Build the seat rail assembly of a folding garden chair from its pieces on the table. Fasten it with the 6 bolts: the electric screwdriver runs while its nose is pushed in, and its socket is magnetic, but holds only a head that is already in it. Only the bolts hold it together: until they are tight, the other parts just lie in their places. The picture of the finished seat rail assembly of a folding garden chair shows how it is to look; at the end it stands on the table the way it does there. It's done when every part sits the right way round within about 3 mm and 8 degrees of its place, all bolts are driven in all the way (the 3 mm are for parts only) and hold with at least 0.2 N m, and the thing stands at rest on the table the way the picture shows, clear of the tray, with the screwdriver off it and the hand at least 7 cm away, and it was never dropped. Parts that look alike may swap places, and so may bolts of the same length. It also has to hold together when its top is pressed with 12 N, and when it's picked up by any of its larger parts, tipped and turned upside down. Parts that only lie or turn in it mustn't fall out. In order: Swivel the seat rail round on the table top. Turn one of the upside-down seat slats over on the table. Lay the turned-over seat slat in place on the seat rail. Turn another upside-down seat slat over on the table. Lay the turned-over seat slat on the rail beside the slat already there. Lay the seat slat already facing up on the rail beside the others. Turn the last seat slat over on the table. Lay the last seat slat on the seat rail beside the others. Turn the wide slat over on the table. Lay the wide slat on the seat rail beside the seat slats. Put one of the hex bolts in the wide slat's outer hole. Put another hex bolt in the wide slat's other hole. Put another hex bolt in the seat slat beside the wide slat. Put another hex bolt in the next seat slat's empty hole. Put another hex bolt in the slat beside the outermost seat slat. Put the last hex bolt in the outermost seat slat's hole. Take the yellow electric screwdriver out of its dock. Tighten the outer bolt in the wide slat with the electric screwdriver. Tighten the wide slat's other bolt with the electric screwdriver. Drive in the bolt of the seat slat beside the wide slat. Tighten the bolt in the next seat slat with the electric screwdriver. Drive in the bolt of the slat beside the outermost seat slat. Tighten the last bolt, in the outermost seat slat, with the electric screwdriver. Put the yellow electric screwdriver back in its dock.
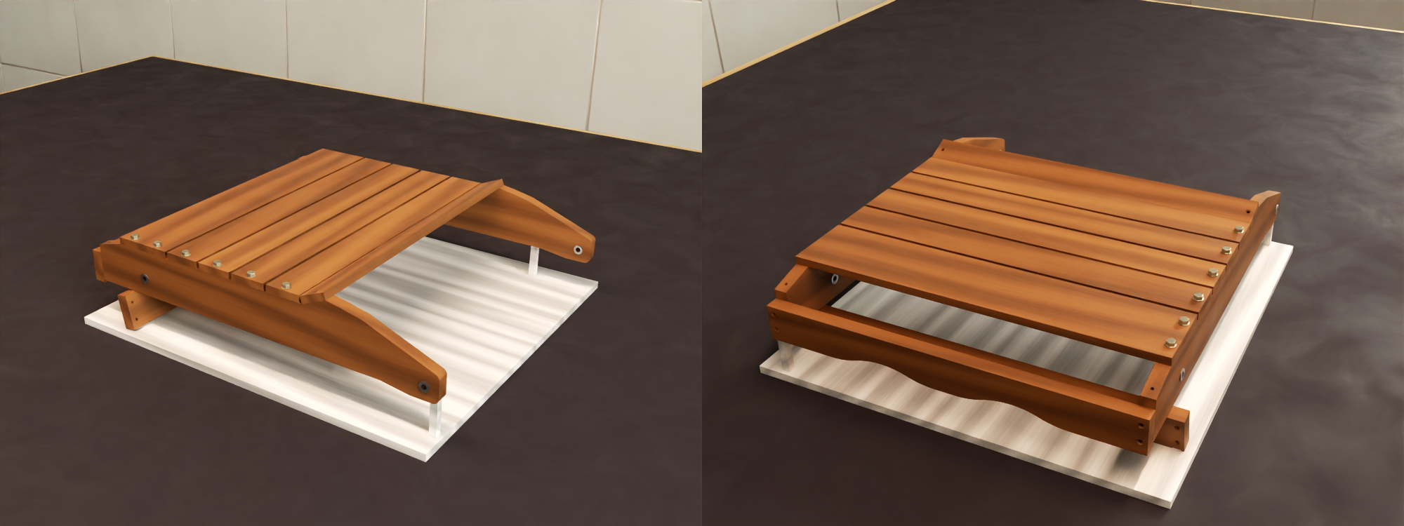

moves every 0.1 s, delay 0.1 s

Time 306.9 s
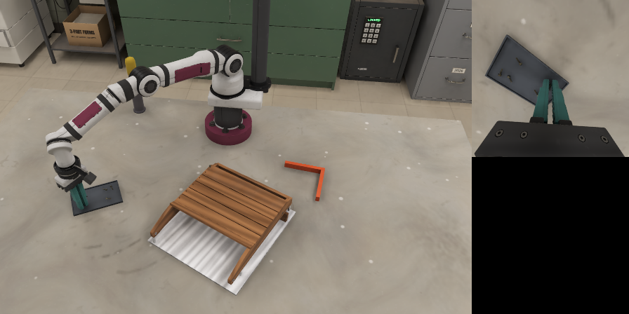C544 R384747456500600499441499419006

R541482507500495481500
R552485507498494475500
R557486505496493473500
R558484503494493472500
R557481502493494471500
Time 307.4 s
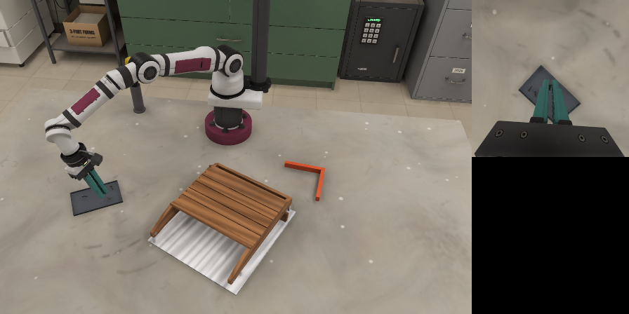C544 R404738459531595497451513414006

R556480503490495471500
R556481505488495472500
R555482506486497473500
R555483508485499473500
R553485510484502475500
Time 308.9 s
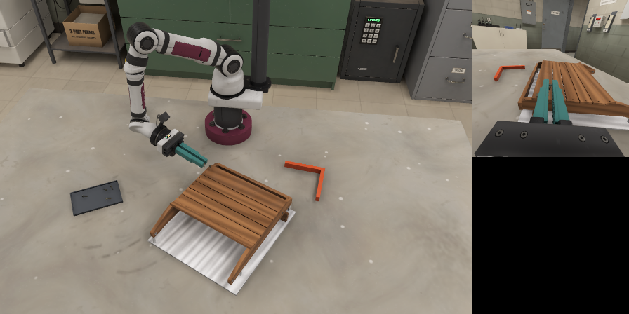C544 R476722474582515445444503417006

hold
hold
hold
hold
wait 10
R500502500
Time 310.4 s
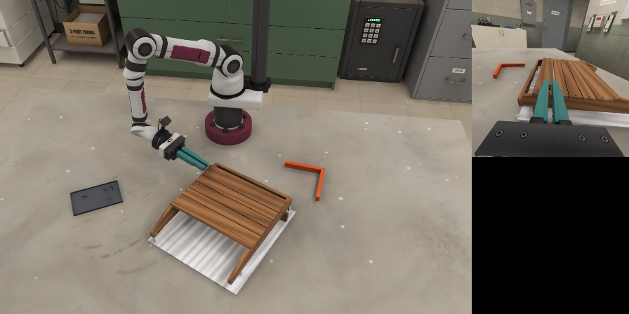C544 R476725474582515445444502417006

R500503501
hold
R500502500
R500503500
R500503500
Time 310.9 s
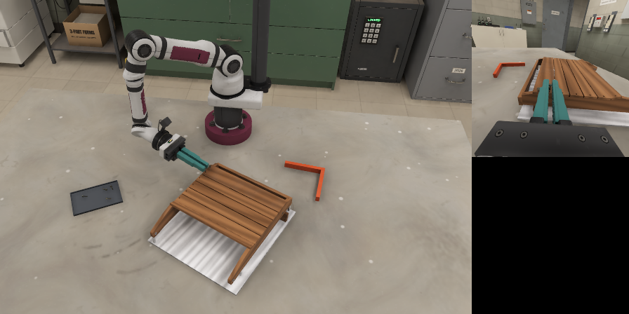C544 R476726474582515445444502417006

R499502500
R499502500
R500503500
R500503500
R500503500
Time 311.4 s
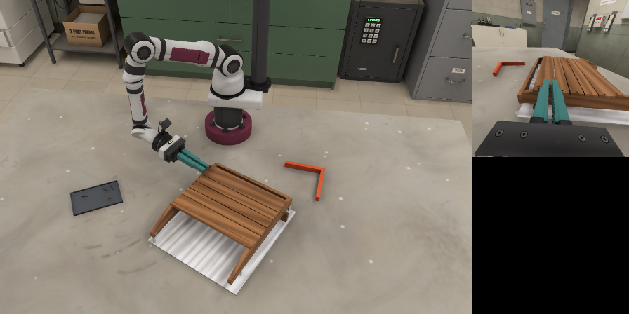C544 R476728474582515445444502417006

R500502500
hold
hold
hold
hold
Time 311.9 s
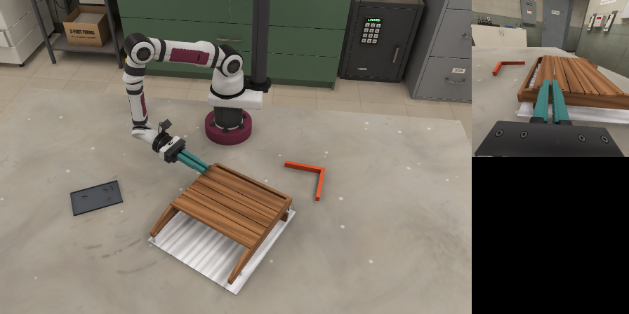C544 R476728474582515445444502417006

hold
hold
R500500500500500500514
R500500500500500500508
hold
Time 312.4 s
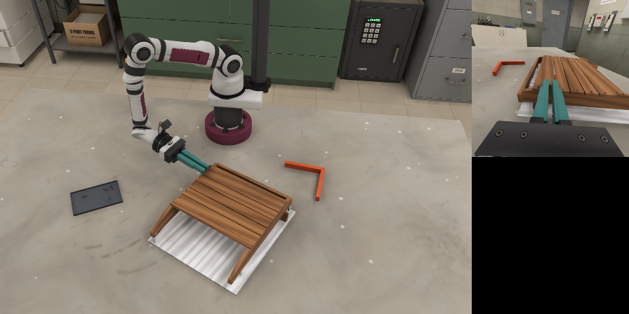C544 R476728474582515445444502417007

hold
hold
hold
hold
hold
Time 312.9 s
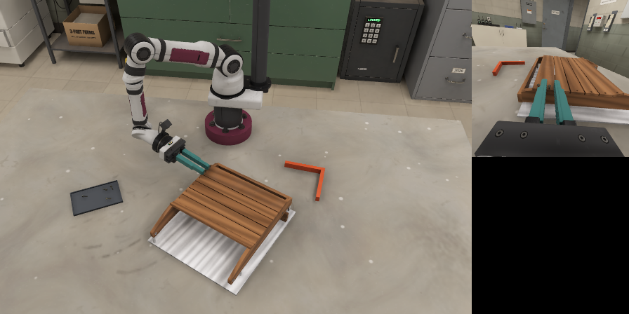C544 R476728474582515445444502417014

hold
hold
hold
hold
hold
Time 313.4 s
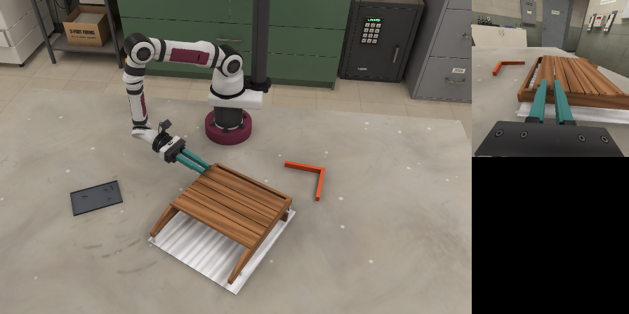C544 R476728474582515445444502417014

hold
hold
hold
hold
hold
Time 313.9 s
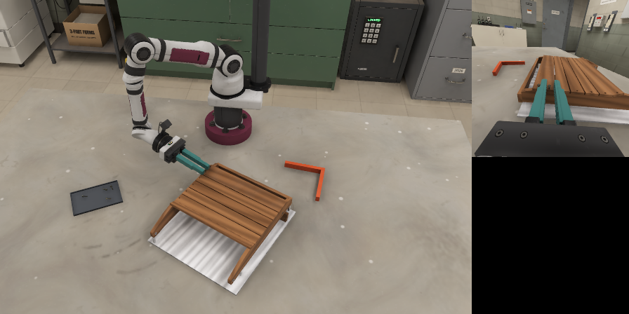C544 R476728474582515445444502417014

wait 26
R500498500500500501504
R499488500498499502500
R496480499495496505500
R491481498488491511500
R487487498482487516500
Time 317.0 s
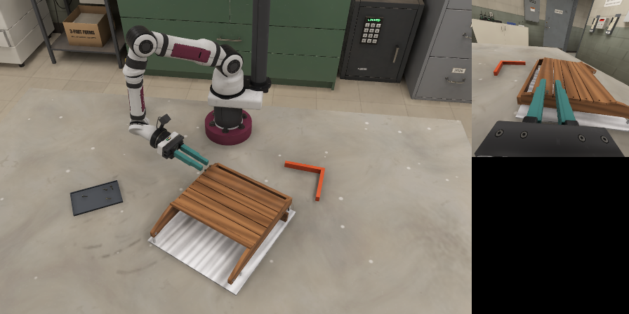C544 R475723474583517448448495415018

R484493498478484519500
R483496497478483520500
R483497496478483519500
R482497496479483519500
R480497497479482519500
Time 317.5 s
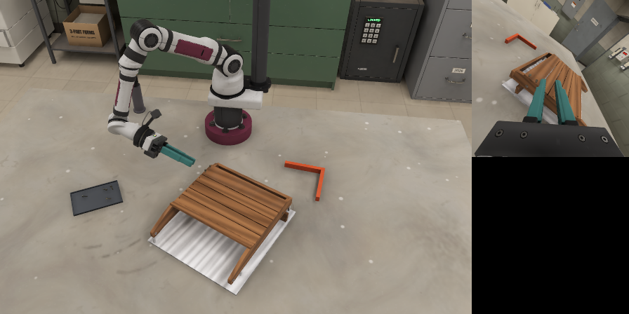C544 R465720472589530465485448416018

R479497497479481519500
R479498497480481519500
R478499497481481518500
R478500497481480518500
R477501497481479518500
